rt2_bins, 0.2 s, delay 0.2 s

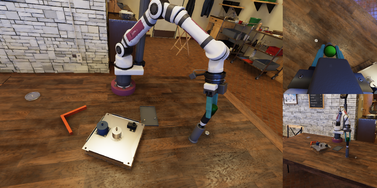R 447 324 963, 29 18 -94, 52 -85 0, 34. Camera 755 -66 1329, -75 20 -62, 17 98 11

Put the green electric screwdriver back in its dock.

0 128 128 123 128 128 128 253
